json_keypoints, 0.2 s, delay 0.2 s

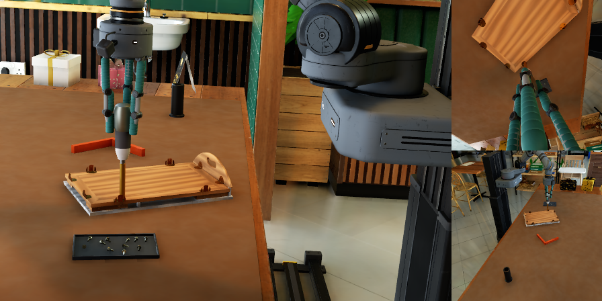R 530 -117 178, 1 2 -100, -90 -44 -2, 37. Base. Camera 337 1227 528, -1 -96 -28, -100 -1 6
{"arm": {"points": [528.1, -119.2, 298.0, 554.9, -104.6, 178.5, 504.1, -129.7, 177.5]}, "base": [0.0, 0.0, 0.000]}

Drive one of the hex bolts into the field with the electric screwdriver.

{"arm": {"points": [528.6, -119.6, 291.9, 546.7, -109.5, 172.0, 511.1, -127.1, 171.7]}}
